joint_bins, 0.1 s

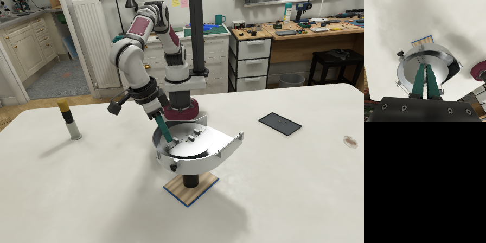R joints 9 43 60 -19 103 -151, 474 -20 222, -10 23 -97, -95 -31 2, 6. Camera 993 50 613, -83 -4 -56, 1 100 -9

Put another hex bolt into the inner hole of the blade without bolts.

128 128 129 129 126 129 0
